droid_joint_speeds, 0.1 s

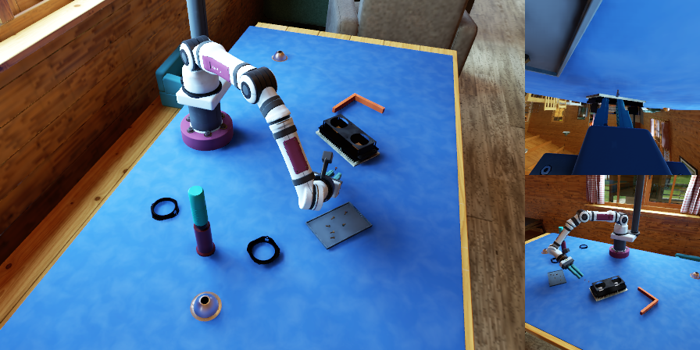R joints 36 75 63 19 103 5, 440 -92 33, 13 86 -49, -99 15 1, 12. Camera 486 -901 814, -22 67 -71, 95 31 0

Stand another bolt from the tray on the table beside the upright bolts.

[-0.20, -0.43, 0.16, -0.22, -0.90, 0.85, 0.85]
